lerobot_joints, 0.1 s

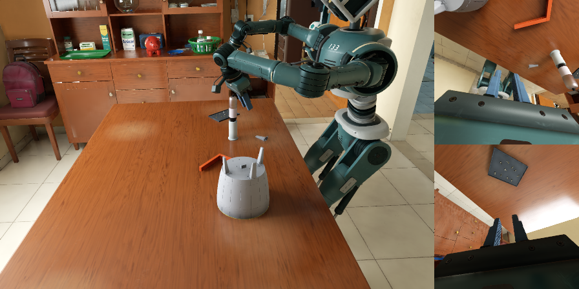R joints 110 70 -103 106 -102 79 -126, 510 -382 270, 40 -12 -91, 29 96 0, 25. L joints 97 38 -88 79 -62 107 68, 461 188 277, -39 -16 -91, 38 -93 0, 25. Torso joints 382. Base. Camera 595 1284 716, -2 -88 -48, -100 3 -3
{"right_j1.pos": 109.6, "right_j2.pos": 69.7, "right_j3.pos": -102.6, "right_j4.pos": 105.7, "right_j5.pos": -101.8, "right_j6.pos": 78.5, "right_j7.pos": -126.2, "right_grip.pos": 22, "left_j1.pos": 96.9, "left_j2.pos": 37.8, "left_j3.pos": -88.4, "left_j4.pos": 78.7, "left_j5.pos": -62.5, "left_j6.pos": 107.2, "left_j7.pos": 68.1, "left_grip.pos": 23, "t1.pos": 381.7, "forward.pos": 0.0, "left.pos": 0.0, "turn_left.pos": 0.0}

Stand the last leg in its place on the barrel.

{"right_j1.pos": 109.7, "right_j2.pos": 69.7, "right_j3.pos": -102.6, "right_j4.pos": 105.8, "right_j5.pos": -101.8, "right_j6.pos": 78.6, "right_j7.pos": -126.1, "right_grip.pos": 22, "left_j1.pos": 96.9, "left_j2.pos": 37.9, "left_j3.pos": -88.4, "left_j4.pos": 78.8, "left_j5.pos": -62.5, "left_j6.pos": 107.2, "left_j7.pos": 68.2, "left_grip.pos": 23, "t1.pos": 381.7, "forward.pos": 0.5, "left.pos": -14.2, "turn_left.pos": 0.0}
